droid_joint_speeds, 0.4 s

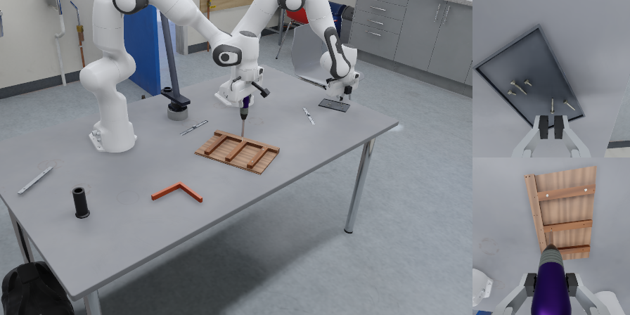R joints 20 8 29 127 -5 46 38, 418 45 222, 1 0 -100, 24 -97 0, 35. L joints -23 29 -21 131 25 24 108, 416 744 45, 0 1 -100, 13 99 1, 7. Camera 1582 -1088 986, -61 58 -54, 67 74 4

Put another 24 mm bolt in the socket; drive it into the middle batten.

[0.00, 0.04, -0.01, 0.02, -0.03, -0.05, 0.02, 1.00, 0.00, 0.00, 0.00, 0.00, 0.00, 0.00, 0.00, 0.89]
